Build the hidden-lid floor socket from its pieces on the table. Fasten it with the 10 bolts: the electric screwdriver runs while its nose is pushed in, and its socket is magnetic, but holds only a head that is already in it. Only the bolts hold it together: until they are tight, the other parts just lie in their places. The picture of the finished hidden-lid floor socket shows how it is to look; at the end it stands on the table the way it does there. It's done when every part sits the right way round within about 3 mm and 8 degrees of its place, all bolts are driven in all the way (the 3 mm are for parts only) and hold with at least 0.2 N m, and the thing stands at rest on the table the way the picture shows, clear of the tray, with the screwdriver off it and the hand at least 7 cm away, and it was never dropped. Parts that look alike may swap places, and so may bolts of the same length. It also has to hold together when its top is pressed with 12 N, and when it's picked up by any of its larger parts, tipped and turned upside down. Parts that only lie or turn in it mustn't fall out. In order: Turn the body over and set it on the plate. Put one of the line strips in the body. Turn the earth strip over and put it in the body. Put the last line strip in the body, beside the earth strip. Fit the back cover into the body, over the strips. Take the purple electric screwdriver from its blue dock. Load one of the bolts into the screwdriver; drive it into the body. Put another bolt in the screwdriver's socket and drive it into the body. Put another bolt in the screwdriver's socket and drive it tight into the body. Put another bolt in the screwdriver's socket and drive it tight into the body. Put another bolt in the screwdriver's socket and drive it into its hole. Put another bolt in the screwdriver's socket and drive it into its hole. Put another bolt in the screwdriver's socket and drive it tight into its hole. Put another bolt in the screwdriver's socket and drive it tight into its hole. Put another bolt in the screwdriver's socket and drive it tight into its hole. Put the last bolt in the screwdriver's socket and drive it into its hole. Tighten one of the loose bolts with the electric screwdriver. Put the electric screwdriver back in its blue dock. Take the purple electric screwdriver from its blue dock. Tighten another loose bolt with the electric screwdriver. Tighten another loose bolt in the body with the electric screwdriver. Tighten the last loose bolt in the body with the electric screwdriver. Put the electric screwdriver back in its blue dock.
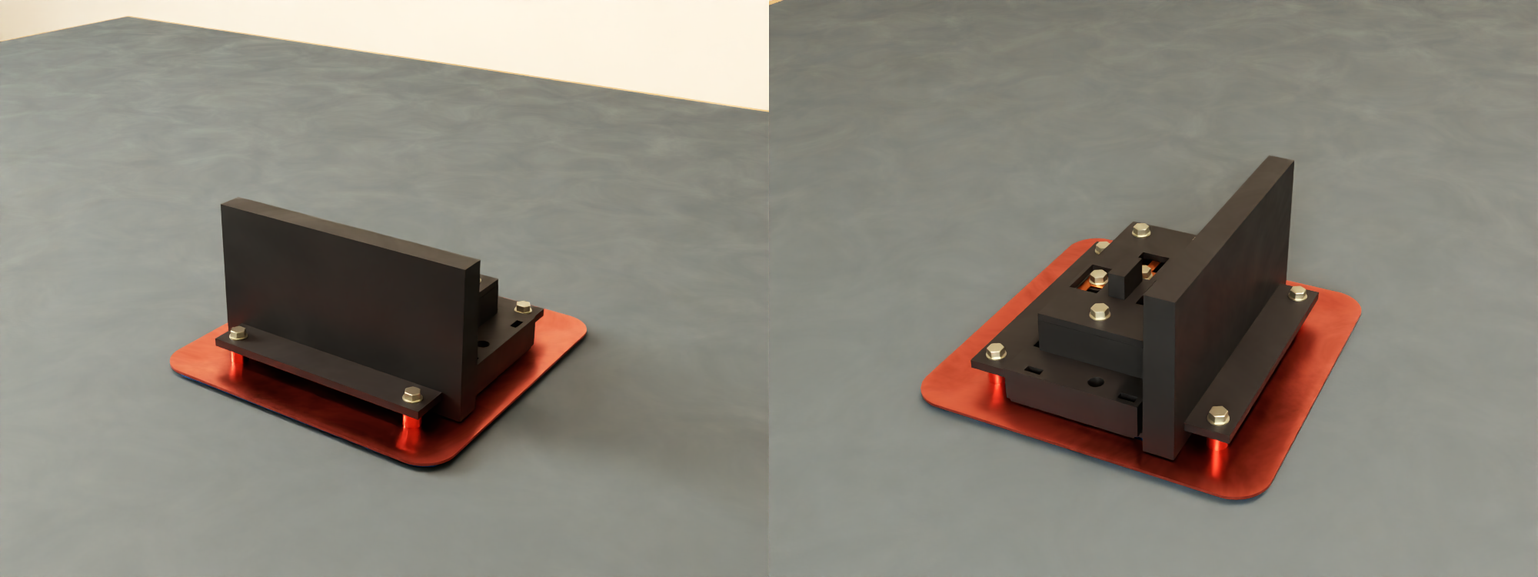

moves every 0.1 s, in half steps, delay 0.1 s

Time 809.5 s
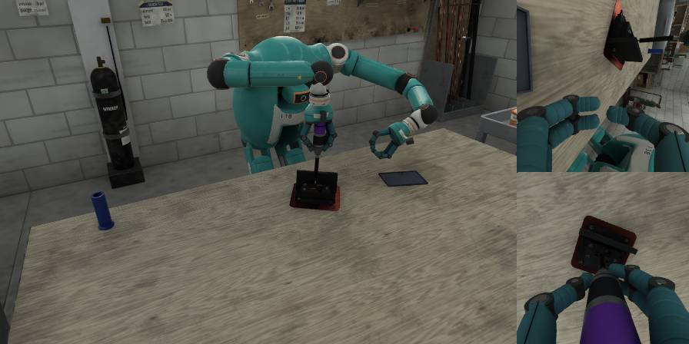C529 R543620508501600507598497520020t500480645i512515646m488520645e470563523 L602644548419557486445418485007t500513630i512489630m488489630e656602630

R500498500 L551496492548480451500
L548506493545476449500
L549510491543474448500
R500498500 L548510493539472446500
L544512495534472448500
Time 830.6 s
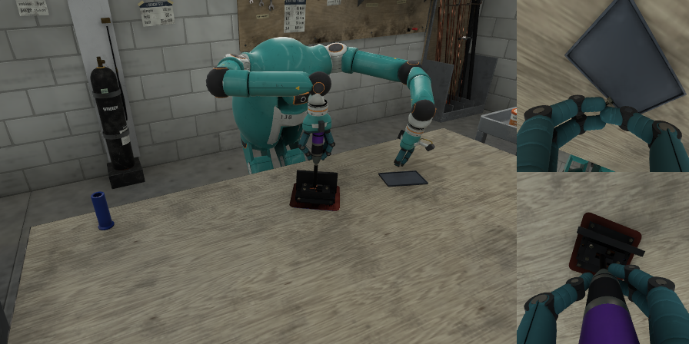C529 R542627508502600506598497521020t500480645i512515646m488520645e469570522 L627657546488597523437511423000t500506628i512494630m488496630e647586605

R497502501
R500498500
R500494500
R502490501
R502486501
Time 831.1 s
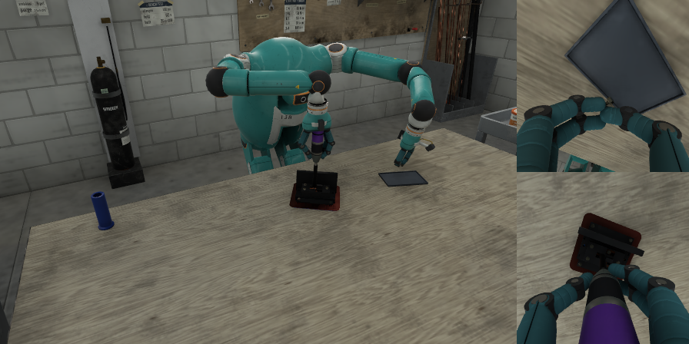C529 R542626508502600506598497520020t500480645i512515646m488520645e469569523 L627657546488596523437511423000t500506628i512494630m488496630e647586605

R501482503
R499484502
R500488500
hold
R503496499500498500500
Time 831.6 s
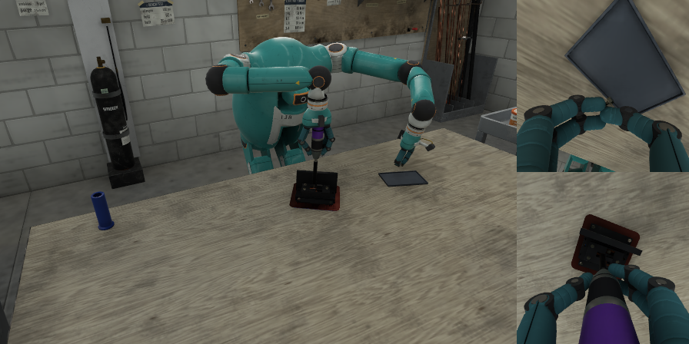C529 R542623508501600506598497520020t500480645i512515646m488520645e469568523 L627657546488597523437511423000t500506628i512494630m488496630e647586605

hold
hold
hold
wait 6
R498500499
R498502499
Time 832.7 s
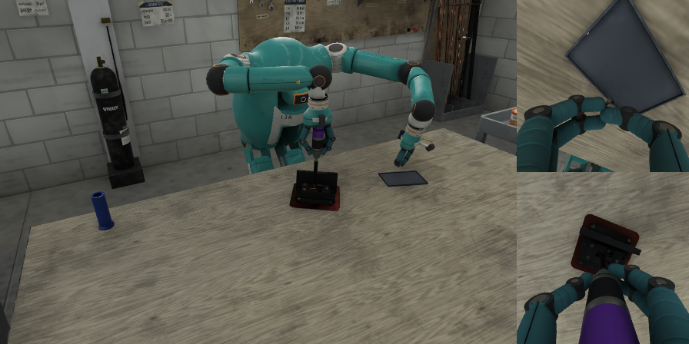C529 R542623508501600506598497521020t500480645i512515646m488520645e469568523 L627657546488596523437511423000t500506628i512494630m488496630e647586605

R500504500
R500504500
R500504500
R500504500
R500506500
